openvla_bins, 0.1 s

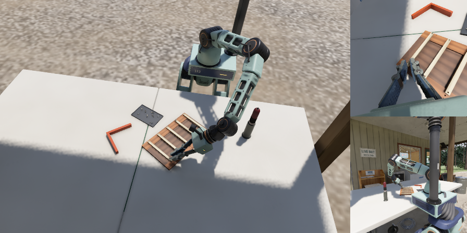R 1 178 1158, -75 49 45, -10 -76 65, 12. Base. Camera 1035, 5 -66 -75

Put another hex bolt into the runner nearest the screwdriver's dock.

123 117 132 128 131 127 22 128 128 128
